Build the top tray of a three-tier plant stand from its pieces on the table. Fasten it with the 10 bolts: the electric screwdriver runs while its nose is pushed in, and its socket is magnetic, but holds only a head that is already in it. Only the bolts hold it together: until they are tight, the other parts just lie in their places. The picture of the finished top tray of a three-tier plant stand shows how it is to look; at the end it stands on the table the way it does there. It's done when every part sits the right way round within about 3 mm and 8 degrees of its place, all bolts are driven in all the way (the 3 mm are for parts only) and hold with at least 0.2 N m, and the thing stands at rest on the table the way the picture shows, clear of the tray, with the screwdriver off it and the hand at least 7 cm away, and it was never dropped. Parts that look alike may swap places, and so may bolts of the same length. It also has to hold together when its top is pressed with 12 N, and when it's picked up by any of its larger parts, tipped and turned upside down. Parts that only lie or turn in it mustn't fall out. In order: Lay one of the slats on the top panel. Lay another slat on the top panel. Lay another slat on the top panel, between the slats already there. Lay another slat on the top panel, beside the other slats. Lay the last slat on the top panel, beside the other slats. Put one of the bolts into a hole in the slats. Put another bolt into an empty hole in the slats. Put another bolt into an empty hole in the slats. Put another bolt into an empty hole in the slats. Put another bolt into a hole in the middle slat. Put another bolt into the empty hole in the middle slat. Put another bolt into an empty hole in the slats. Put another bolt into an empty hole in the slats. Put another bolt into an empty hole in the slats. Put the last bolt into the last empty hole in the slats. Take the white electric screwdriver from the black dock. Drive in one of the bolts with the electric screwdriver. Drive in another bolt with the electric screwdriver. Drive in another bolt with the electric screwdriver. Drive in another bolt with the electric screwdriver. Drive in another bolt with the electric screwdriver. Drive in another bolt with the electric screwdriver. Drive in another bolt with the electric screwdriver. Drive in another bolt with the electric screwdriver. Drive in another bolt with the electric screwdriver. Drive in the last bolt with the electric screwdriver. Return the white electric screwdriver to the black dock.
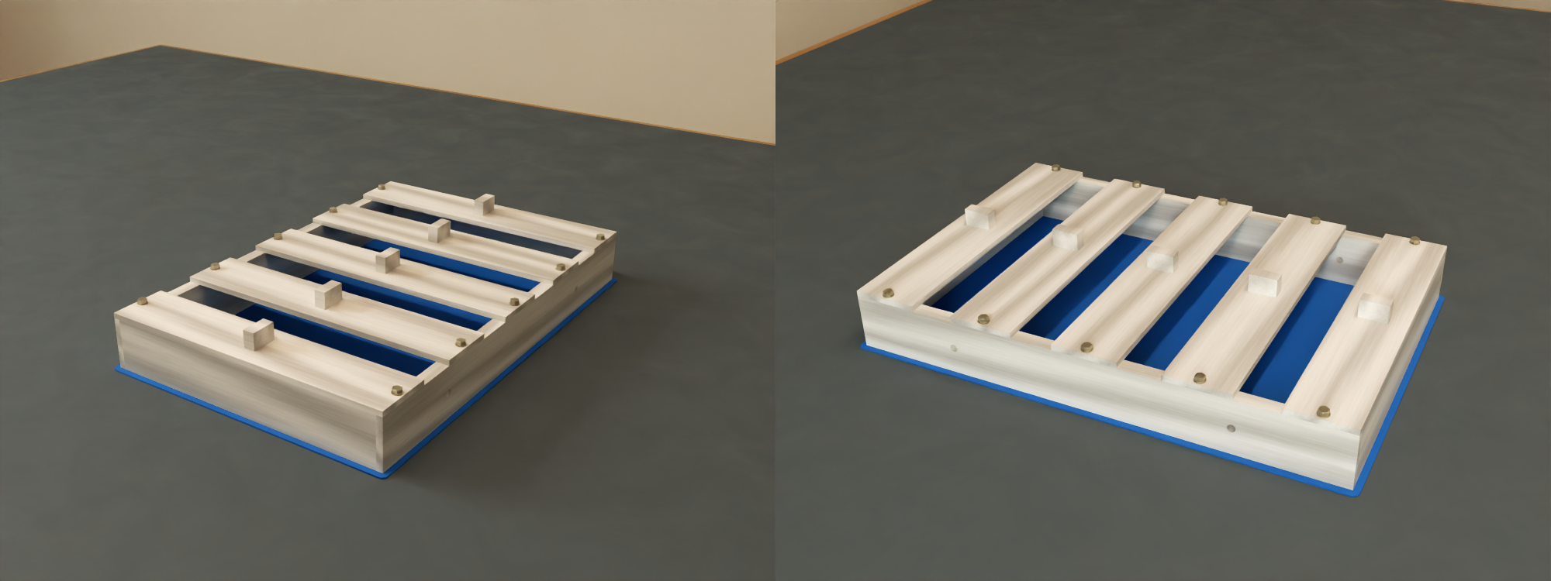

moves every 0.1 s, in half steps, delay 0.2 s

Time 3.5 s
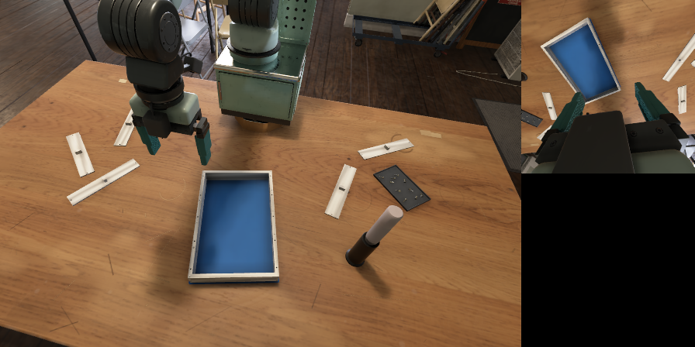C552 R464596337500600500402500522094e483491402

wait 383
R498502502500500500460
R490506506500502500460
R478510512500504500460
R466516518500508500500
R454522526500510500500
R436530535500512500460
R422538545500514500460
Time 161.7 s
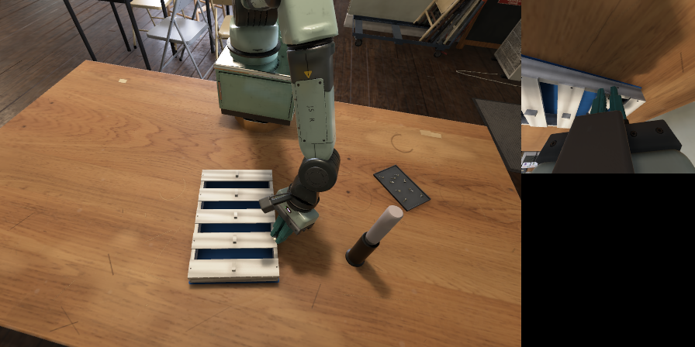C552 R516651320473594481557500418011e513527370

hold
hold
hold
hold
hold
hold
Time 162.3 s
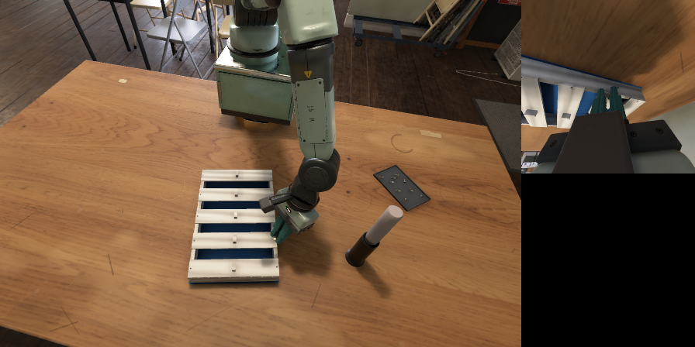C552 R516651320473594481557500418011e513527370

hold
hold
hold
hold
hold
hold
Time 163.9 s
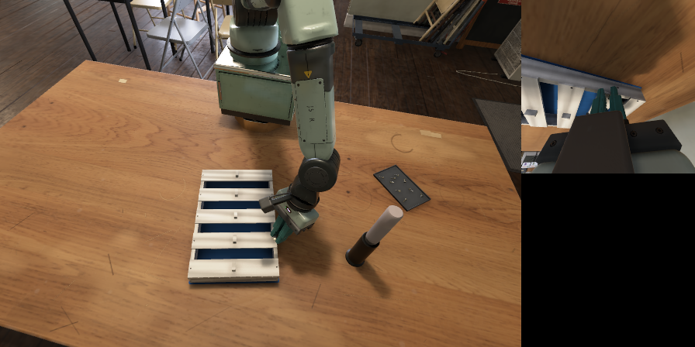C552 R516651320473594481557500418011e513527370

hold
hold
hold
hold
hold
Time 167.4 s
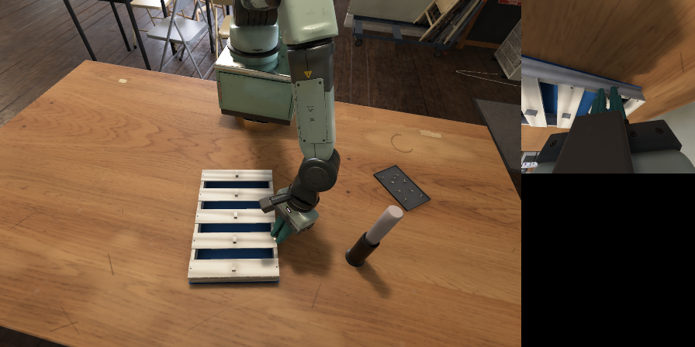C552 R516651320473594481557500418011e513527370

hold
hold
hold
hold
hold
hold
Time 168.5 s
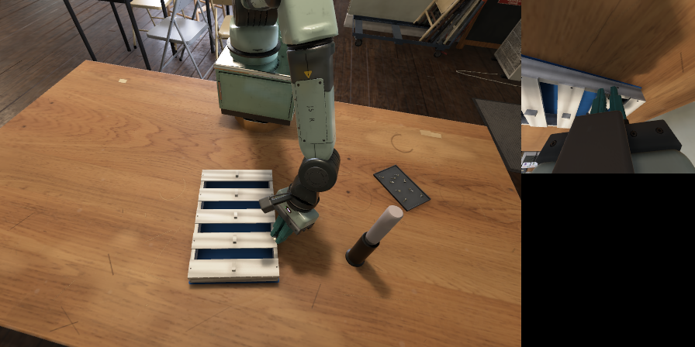C552 R516651320473594481557500418011e513527370

R504480504500498500489
R514476516502490498500
R526478530502480498500
R538486544504470496500
R548494554504464494500
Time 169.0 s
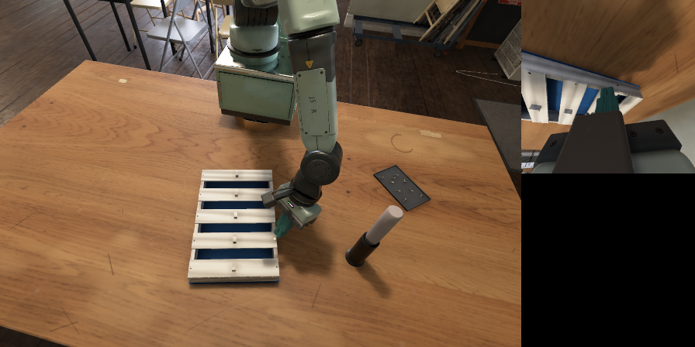C552 R519647324476595479565500424000e513522373

R553500560506460494500
R553504562506460496500
R555504562506460496500
R553504562506462496500
R553504560508462496500
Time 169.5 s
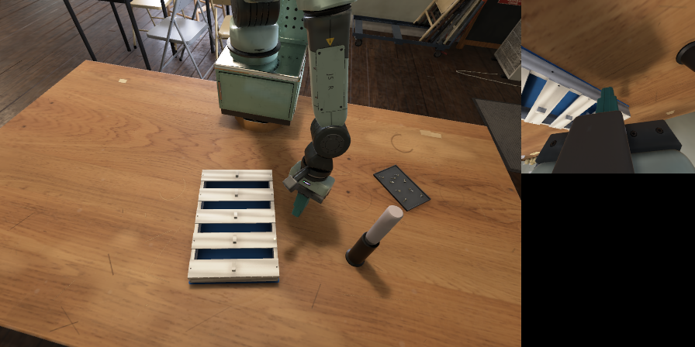C552 R532647340487597477587499450000e520516378

R552504558508462498500
R556504556508460498500
R558504554508460498500
R558504552508462498500
R560504547508462498500
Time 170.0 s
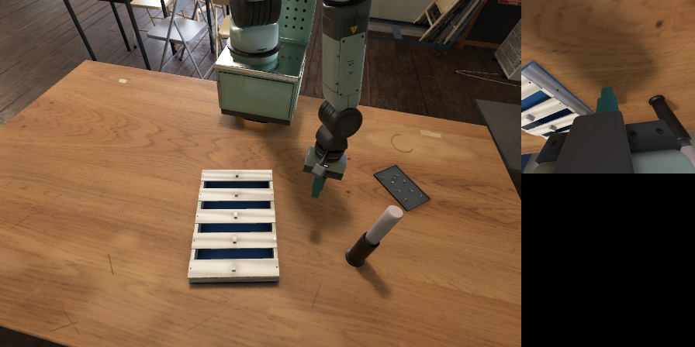C552 R545648353496598481598500480000e527513382

R562504545508460498500
R560502541508460500500
R564502537506462500500
R566502535508462500500
R568502531508462502500
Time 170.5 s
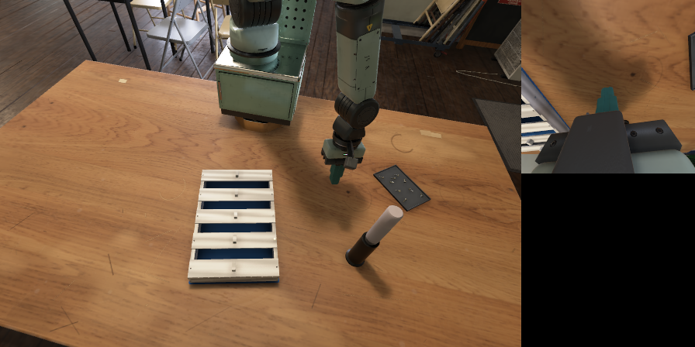C552 R562648365503599487598500517000e530515382

R570502529508460502500
R570504527506460502500
R570504525506460502500
R574504527506460504500
R572504525506460504500
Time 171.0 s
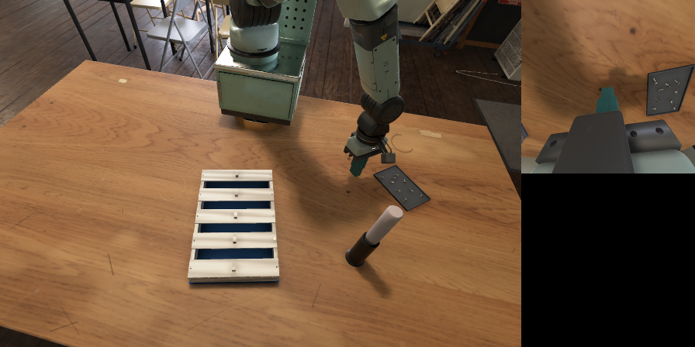C552 R580649373504600494586500550000e532522378

R570502525506460504500
R566502521506464504500
R556504520504470504500
R544508514504476502500
R524512508502486500500
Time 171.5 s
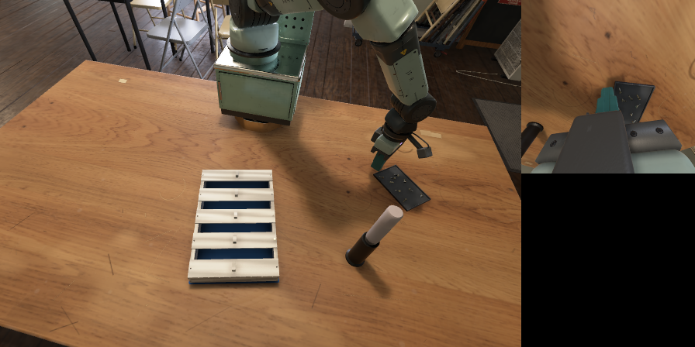C552 R596650378500600499567500575000e538532376

R510512502
R502508500
hold
hold
hold
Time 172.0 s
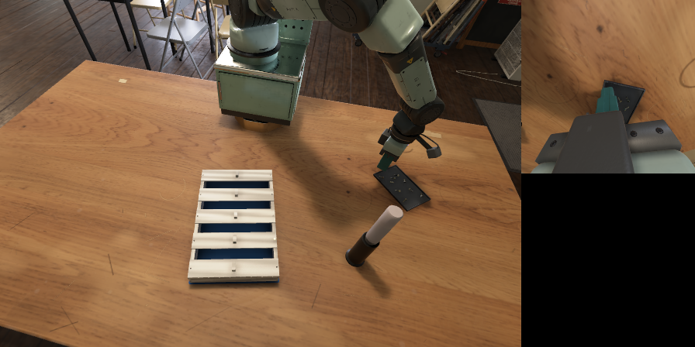C552 R599652379501600500564499577000e541535376

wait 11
R504504498
R506510494
R512522488
R516530484
R514528486
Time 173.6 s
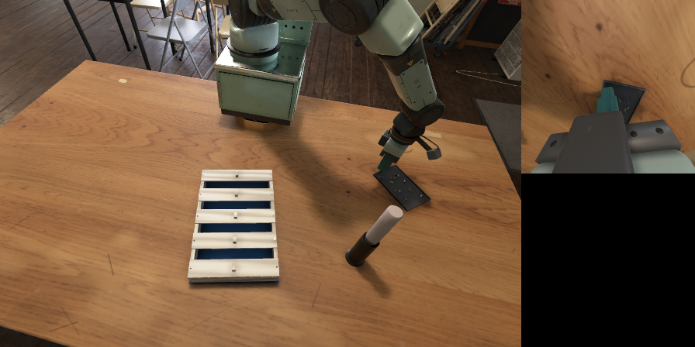C552 R600655377501600500564499577000e542538376

R510524492
R506518496
R502512500
R500506498
hold
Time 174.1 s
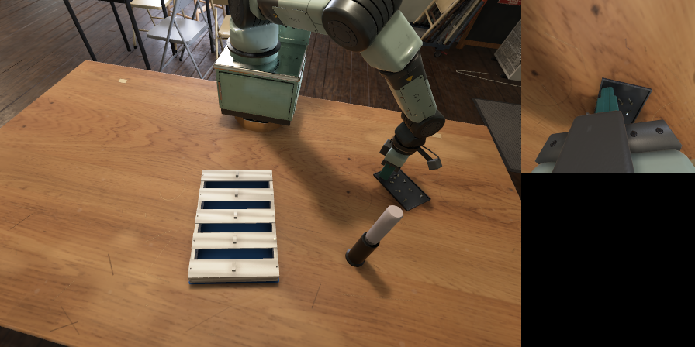C552 R602660376501600500564499577000e544543375

hold
hold
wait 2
R500502500
R504502502
R506502504
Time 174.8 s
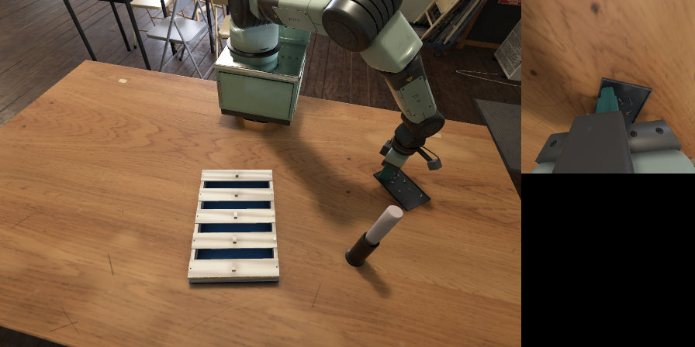C552 R602660376501600500564499577000e544543375

R508502504
R506502502
hold
hold
R500502502
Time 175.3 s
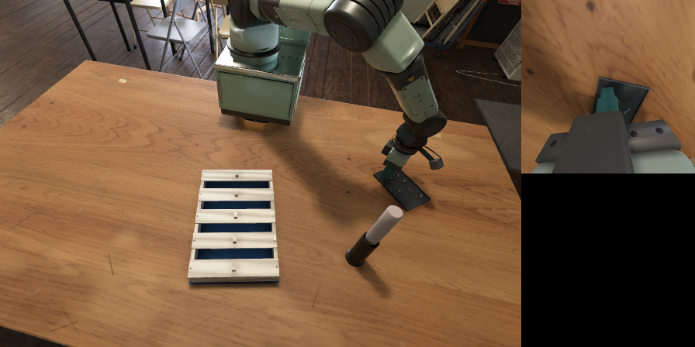C552 R604660376501600500564500577000e545544376

hold
hold
hold
hold
hold
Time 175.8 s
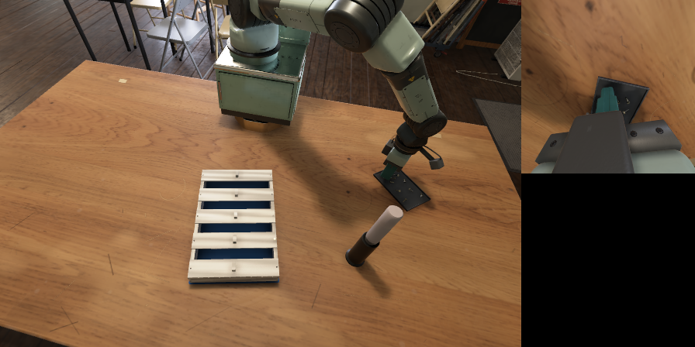C552 R604660376501600500564499577000e545544376

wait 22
R500494500
R498484502500500502514
R498464502504498506511
R496448502508496510500
R496442502514496518500
R494446502520496524500
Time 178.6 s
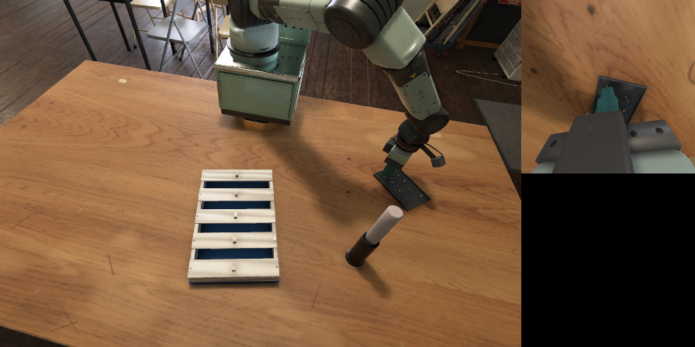C552 R603655377498600501563500578010e543541376

R494468504522494528500
R494490502522494528500
R494514504520494526500
R492526502518494524500
R494526502512496518500
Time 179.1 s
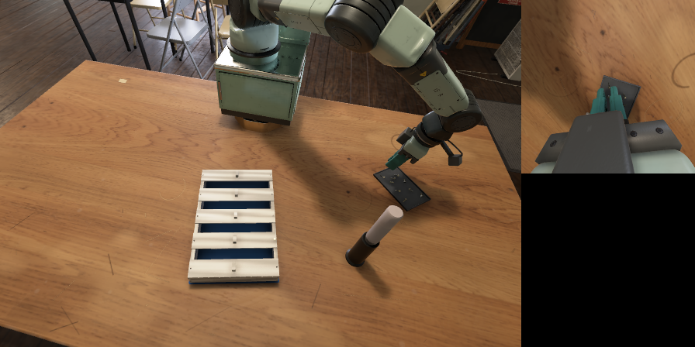C552 R602647377475595519559500581011e548549376

R496518502508498512500
hold
hold
R502500500
hold
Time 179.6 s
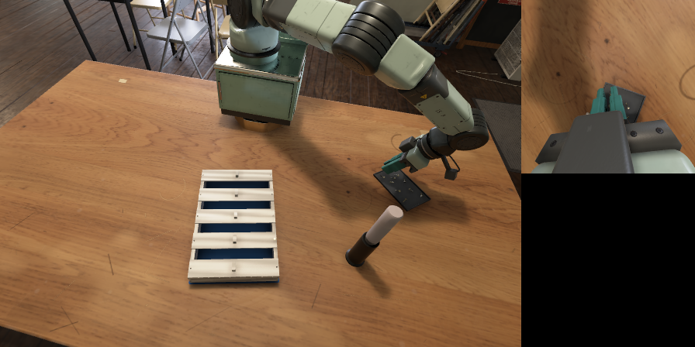C552 R601651378466591524558500582011e552556377

hold
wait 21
R500502500502500502500
R500506500504502504500
R500512500506506510500
R500520500510510516500
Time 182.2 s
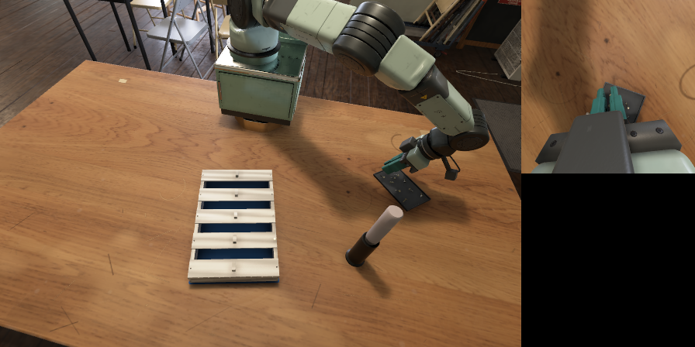C552 R601651378465590525558500582011e553558378

R500524502514512518500
R500526502516512518500
R500522502512510516500
R500520502508506510500
R500516502504504504500
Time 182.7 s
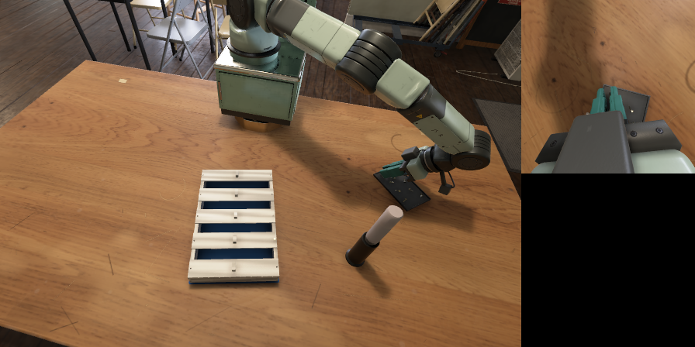C552 R601657378455580539566500575011e560574383

R500514500502502502500
hold
R500504500
hold
hold
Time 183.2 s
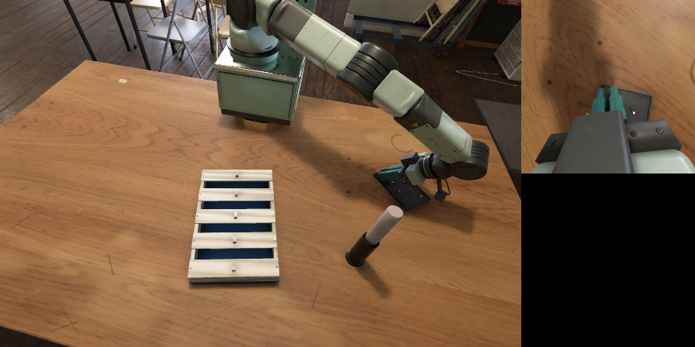C552 R601659378454579541567500574011e561578385

hold
hold
hold
hold
hold
hold
hold
hold
hold
hold
R500502500500500500489
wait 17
R500496500
R498488500
R492476496498506498500
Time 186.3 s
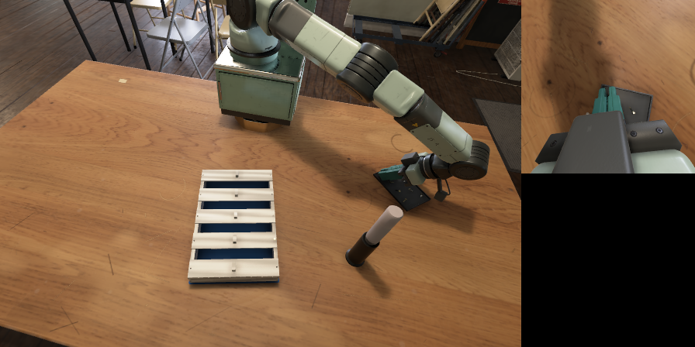C552 R601659378454579541567500574006e561578386

R480468490496514494500
R466470480492524492500
R454480478490530492500
R448488476488534490500
R446492474488536490500
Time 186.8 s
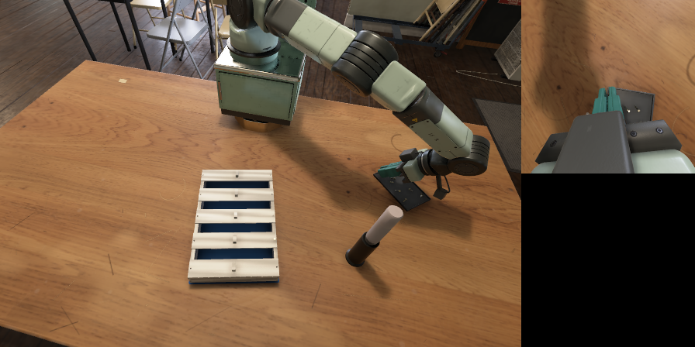C552 R595653375464583543577500564006e550565375

R446494472486536492500
R448494472486534492500e418452471
R446492472486536492500
R448492472486536494500
R448494470484534496500
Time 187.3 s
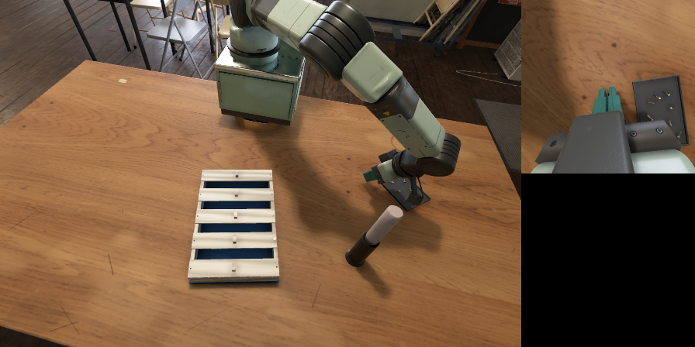C552 R581651368484590540593499537006e528551366

R448494466484534496500
R448494464484534498500
R448494462486536498500
R450494462484536500500
R448494460484536500500
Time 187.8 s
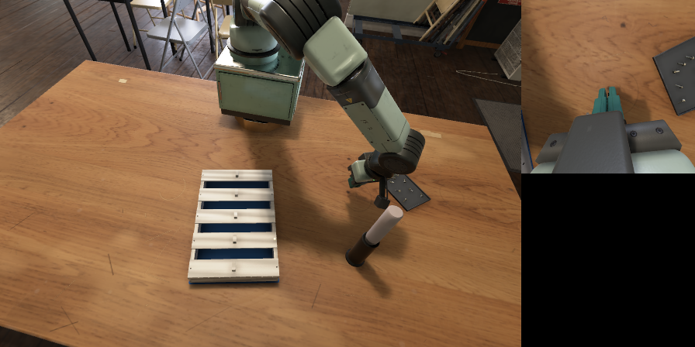C552 R568650360498595530600500507006e513539365

R452494458484534502500
R450494456484534502500
R452494454484534504500
R452494454484534504500
R454494452484534506500
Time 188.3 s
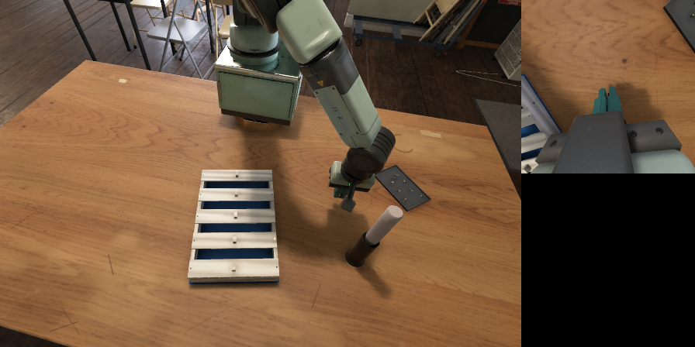C552 R555648349504599516597500476006e505530367

R452494450486534506500
R452492448486536508500
R452492446486536508500
R458492446486534510500
R456492444486534510500
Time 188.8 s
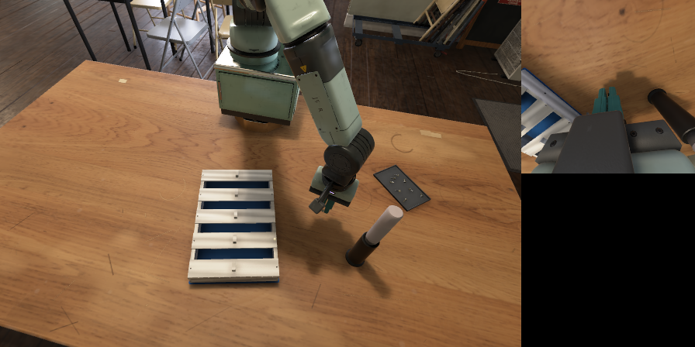C552 R544647337502600503586500449006e505525370

R456492444488534510500
R454494442488534512500
R456494442488534512500
R456492442488534512500
R456492442490536514500
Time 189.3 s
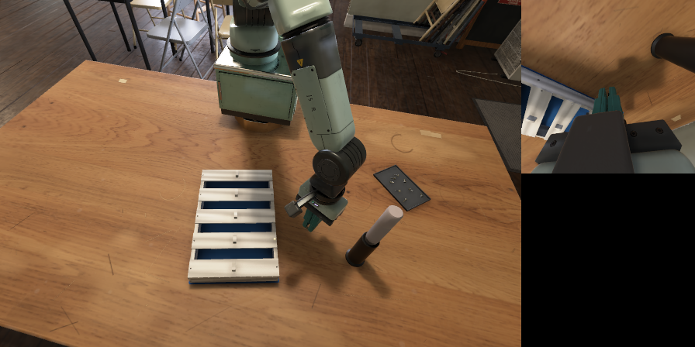C552 R533645322493599493567500426006e508525370

R456492442492536514500
R458494444492534514500
R458498450494532514500
R468506462496524512500
R478516474496516508500
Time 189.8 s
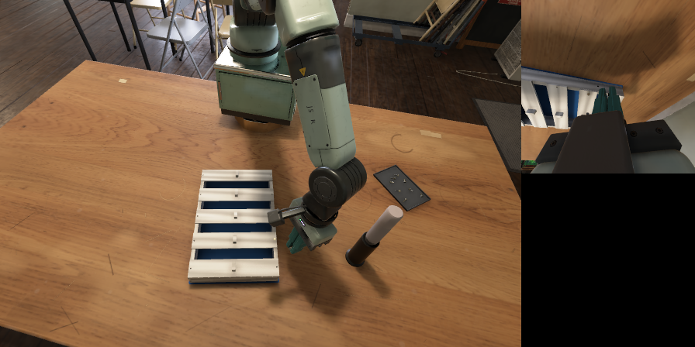C552 R522643308478597490541500409006e512531368

R490520486498508504500
R496518494
R500512500
hold
hold
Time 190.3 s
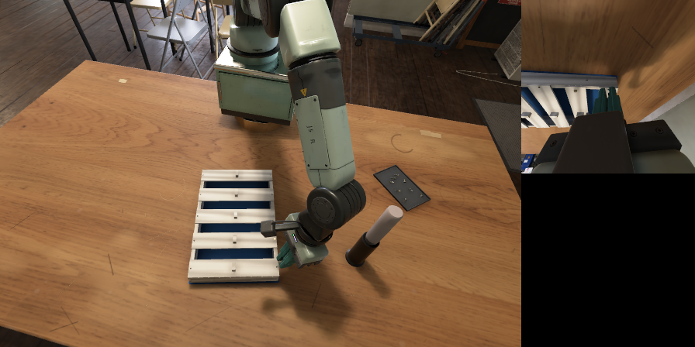C552 R518647303473596491531500405006e513537366

hold
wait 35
R498504498
R494510498
R492514498
R494514498
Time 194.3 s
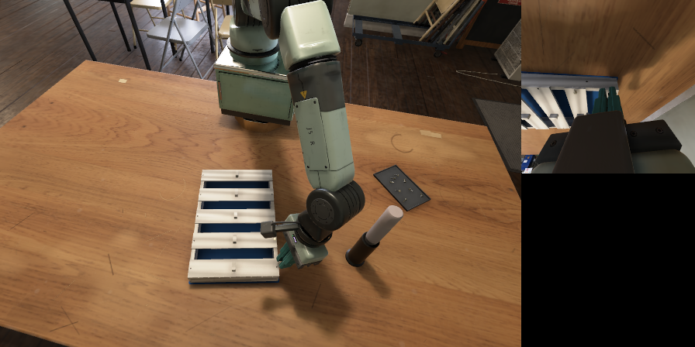C552 R518648303473596491532500405006e513537365

R496512498
R498510500
hold
hold
hold
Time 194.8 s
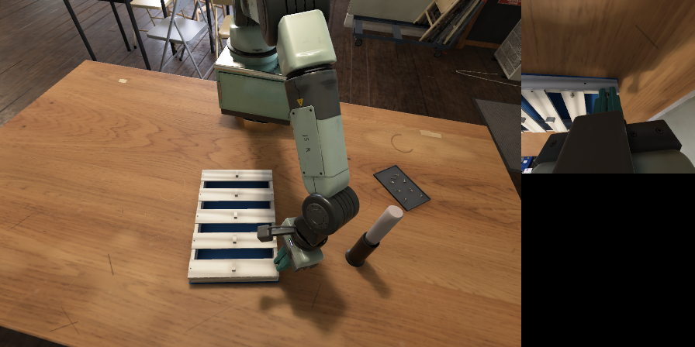C552 R516650303473596491532500405006e513539365

hold
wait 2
R500502500
R498502500
hold
R496502500
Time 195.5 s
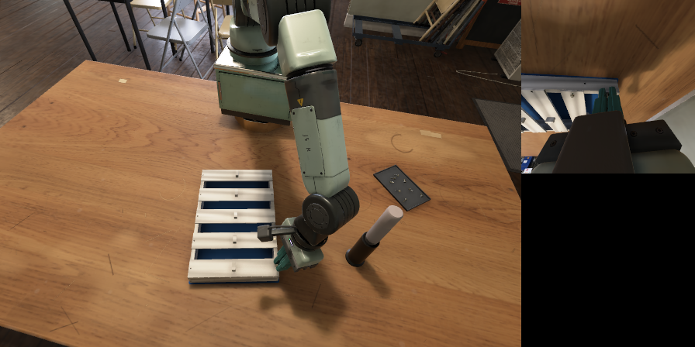C552 R516650303473596491532500405006e513539365

R496502498
R496502498
R498502500498500506500
R500504500496500514500
R500504500494500518500
